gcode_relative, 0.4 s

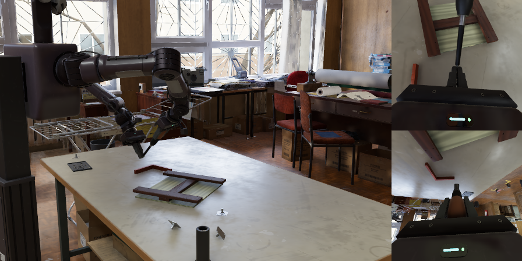R 495 -129 232, 1 71 -71, -99 -8 -9, 35. L 496 8 113, 0 -63 -78, -100 0 0, 2. Base. Camera -688 -1566 651, 68 70 -21, 71 -70 0

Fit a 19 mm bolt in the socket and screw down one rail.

T1 G91 G1 X0.2 Y0.1 Z0.1 A-1.3 B-12.0 C11.9 S0.0
T2 G91 G1 X0.6 Y0.0 Z2.2 A0.0 B0.0 C0.0 S0.0
